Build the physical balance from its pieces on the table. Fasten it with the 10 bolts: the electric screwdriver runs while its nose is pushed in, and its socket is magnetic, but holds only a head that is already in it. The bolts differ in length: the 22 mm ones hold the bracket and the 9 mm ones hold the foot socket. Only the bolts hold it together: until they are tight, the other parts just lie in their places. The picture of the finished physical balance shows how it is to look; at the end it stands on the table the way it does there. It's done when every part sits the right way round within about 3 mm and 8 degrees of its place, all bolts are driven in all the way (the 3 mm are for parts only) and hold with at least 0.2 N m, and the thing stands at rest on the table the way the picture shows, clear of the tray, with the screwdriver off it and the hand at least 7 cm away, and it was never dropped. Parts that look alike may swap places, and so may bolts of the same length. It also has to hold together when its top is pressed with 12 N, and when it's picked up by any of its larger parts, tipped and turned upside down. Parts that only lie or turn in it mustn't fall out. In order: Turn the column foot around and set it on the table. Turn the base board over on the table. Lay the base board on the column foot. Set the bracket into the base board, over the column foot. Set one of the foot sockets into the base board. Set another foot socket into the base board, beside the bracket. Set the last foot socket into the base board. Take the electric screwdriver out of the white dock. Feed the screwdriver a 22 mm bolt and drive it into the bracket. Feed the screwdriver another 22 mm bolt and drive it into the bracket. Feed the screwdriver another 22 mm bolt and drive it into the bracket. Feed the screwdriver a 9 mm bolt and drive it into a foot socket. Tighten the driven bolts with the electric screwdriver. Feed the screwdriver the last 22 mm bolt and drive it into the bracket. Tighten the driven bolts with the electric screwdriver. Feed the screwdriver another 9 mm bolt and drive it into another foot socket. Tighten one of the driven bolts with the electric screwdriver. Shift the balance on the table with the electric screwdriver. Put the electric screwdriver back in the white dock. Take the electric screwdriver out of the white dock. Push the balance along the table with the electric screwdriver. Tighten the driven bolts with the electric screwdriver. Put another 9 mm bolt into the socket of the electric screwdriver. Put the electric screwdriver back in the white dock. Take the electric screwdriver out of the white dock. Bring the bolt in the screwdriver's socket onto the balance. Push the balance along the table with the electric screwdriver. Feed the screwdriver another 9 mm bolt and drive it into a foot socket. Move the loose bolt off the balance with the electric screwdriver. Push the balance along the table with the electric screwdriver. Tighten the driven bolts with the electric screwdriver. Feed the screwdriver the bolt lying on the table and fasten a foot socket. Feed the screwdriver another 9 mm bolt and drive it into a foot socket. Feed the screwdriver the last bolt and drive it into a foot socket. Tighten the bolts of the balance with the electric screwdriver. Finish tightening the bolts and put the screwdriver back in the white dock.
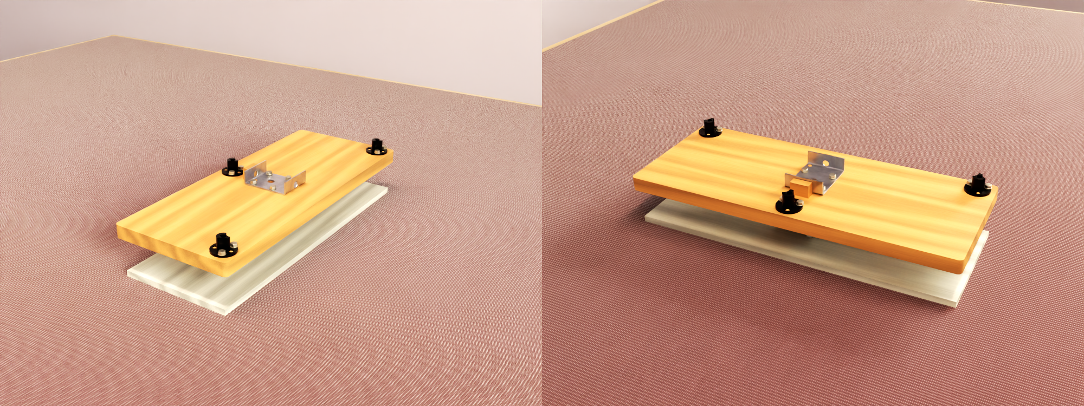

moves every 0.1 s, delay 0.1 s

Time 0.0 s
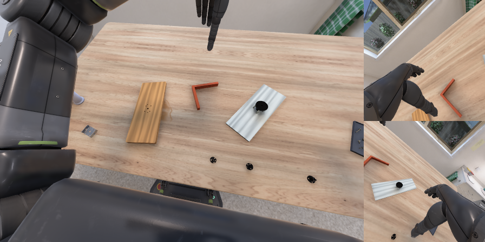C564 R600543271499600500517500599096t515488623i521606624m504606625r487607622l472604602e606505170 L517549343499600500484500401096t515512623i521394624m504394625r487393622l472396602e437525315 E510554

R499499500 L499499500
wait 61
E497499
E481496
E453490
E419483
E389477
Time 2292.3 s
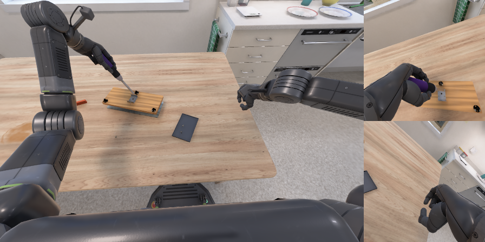C557 R566601336499600500494500600002t518534607i518560608m507543574r490540566l479539560e631541265 L422581372534592482520475405023t515473624i524435625m506434624r490458557l478458551e410578295 E497553

L513494493504499514500
L516494492505498518500
L518495492505497520500
L517498493505497518500
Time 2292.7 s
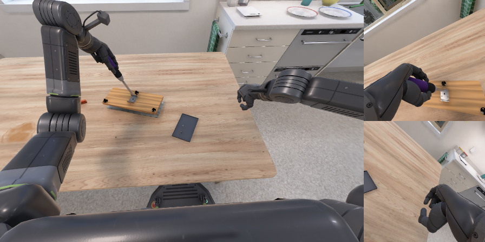C557 R566601336499600500494500600002t518534607i518560608m507543574r490540566l479539560e631541265 L427580370515598488526485405023t515473624i524435625m506434624r490458557l478458551e411580294 E497553

L514500495504498513500
L508501497502499508500
L503502498
L500501498500500501500
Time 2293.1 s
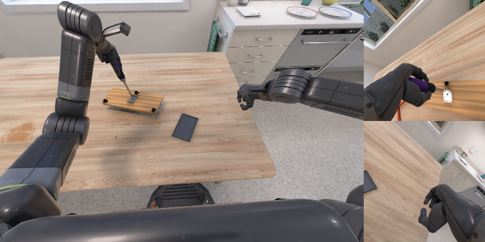C557 R566601336499600500494500600002t518534607i518560608m507543574r490540566l479539560e631541265 L431581368498600493531494405023t515473624i524435625m506434624r490458557l478458551e412581294 E497553

hold
L499498499
hold
hold
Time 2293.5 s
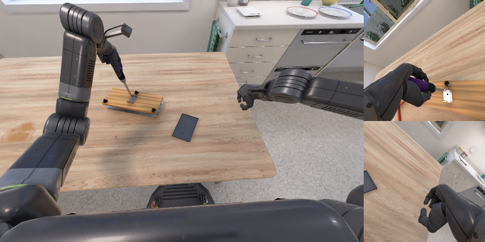C557 R566601336499600500494500600002t518534607i518560608m507543574r490540566l479539560e631541265 L431581368498600493531494405023t515473624i524435625m506434624r490458557l478458551e412582294 E497553

hold
Li498511497
hold
hold
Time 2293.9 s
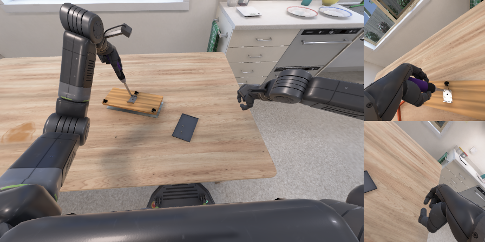C557 R566601336499600500494500600002t518534607i518560608m507543574r490540566l479539560e631541265 L431581368498600493530494405023t515473624i524435625m506434624r490458557l478458551e412582294 E497553

hold
hold
hold
hold
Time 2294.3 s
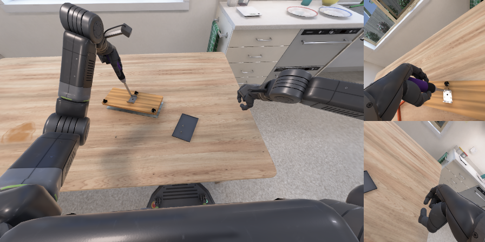C557 R566601336499600500494500600002t518534607i518560608m507543574r490540566l479539560e631541265 L431581368498600493530494405023t515473624i524435625m506434624r490458557l478458551e412582294 E497553

hold
hold
hold
hold
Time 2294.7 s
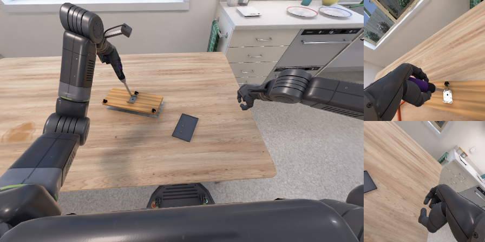C557 R566601336499600500494500600002t518534607i518560608m507543574r490540566l479539560e631541265 L431581368498600493530494405023t515473624i524435625m506434624r490458557l478458551e413582294 E497553

hold
hold
hold
hold
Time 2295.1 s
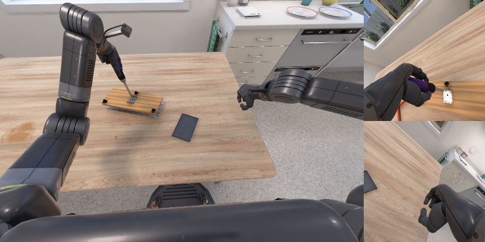C557 R566601336499600500494500600002t518534607i518560608m507543574r490540566l479539560e631541265 L431581368498600493530494405023t515473624i524435625m506434624r490458557l478458551e412582294 E497553

hold
hold
hold
hold
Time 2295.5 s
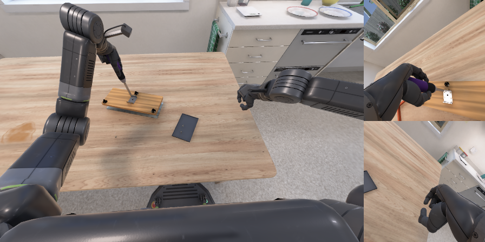C557 R566601336499600500494500600002t518534607i518560608m507543574r490540566l479539560e631541265 L431581368498600493530494405023t515473624i524435625m506434624r490458557l478458551e412582294 E497553

hold
hold
hold
Lm501509497
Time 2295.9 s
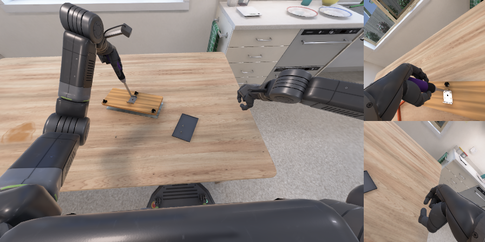C557 R566601336499600500494500600002t518534607i518560608m507543574r490540566l479539560e631541265 L431581368498600493530494405023t515473624i524435625m506434624r490458557l478458551e412582294 E497553

hold
hold
hold
hold
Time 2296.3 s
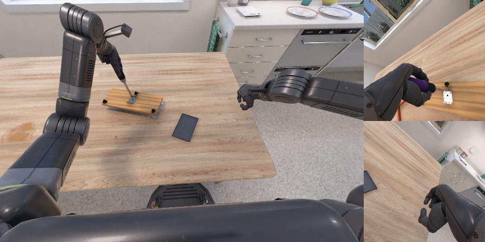C557 R566601336499600500494500600002t518534607i518560608m507543574r490540566l479539560e631541265 L431581368498600493530494405023t516473624i524435625m507434624r490458557l478458551e412582294 E497553

hold
Lt503477492
hold
L499498498
